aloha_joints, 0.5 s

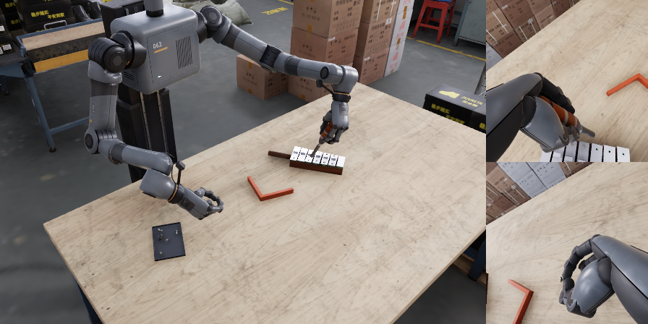R joints -3 20 3 107 60 -67 45, 528 -205 113, -1 90 -43, 89 -19 -42, 0, tips 18 40 107, 24 53 108, 6 44 66, -13 42 59. L joints 42 41 -22 75 71 -85 -5, 636 249 183, -39 -12 -91, -80 53 27, 21, tips 17 -27 123, 25 -63 125, 6 -65 124, -14 -43 56. Torso joints 702. Base. Camera 1245 -892 991, -53 60 -59, 75 66 -1
[0.732, 0.709, -0.392, 1.302, 1.237, -1.475, -0.091, 0.22, 0.017, -0.027, 0.123, 0.025, -0.063, 0.125, 0.006, -0.065, 0.124, -0.014, -0.043, 0.056, -0.060, 0.349, 0.047, 1.869, 1.054, -1.168, 0.789, 0.00, 0.018, 0.040, 0.107, 0.024, 0.053, 0.108, 0.006, 0.044, 0.066, -0.013, 0.042, 0.059, 0.702, 0.000, 0.000, 0.000]

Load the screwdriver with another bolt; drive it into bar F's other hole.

[0.655, 0.661, -0.474, 1.691, 1.056, -1.443, 0.164, 0.06, 0.021, -0.060, 0.110, 0.024, -0.048, 0.119, 0.005, -0.050, 0.118, -0.013, -0.042, 0.056, 0.256, 0.246, 0.059, 1.257, 1.538, -1.325, 0.436, 0.00, 0.019, 0.042, 0.106, 0.025, 0.050, 0.106, 0.006, 0.044, 0.065, -0.013, 0.041, 0.059, 0.703, 0.000, 0.000, 0.000]
